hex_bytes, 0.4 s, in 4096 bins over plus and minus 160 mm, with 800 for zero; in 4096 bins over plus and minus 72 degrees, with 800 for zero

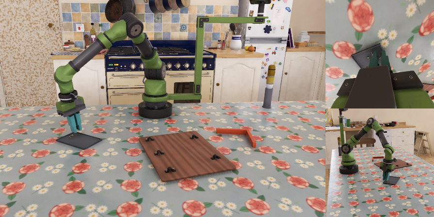R -343 401 983, 9 99 11, 63 -14 77, 12. Camera 433, 0 31 95, 100 -1 0

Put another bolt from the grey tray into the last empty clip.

7ED7FD80C800800800DF1
